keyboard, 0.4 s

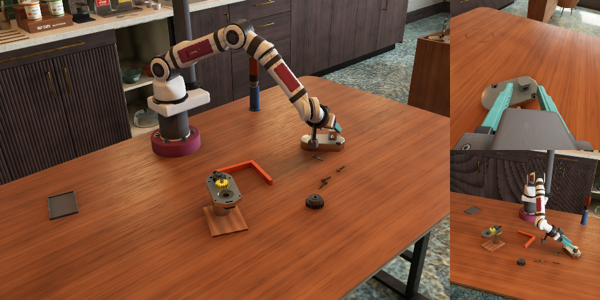R 302 650 1277, 41 60 68, 86 0 -51, 46. Camera 737, -3 49 87, 100 5 0

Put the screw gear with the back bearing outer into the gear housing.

> a2 r11 s5 k1 z18
